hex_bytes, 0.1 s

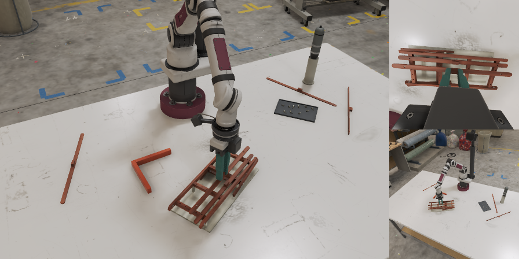R 77 743 725, -1 100 -2, -57 -2 -82, 17. Camera 827, 0 63 78, 100 0 0

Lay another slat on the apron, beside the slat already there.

800800813800800800DCD
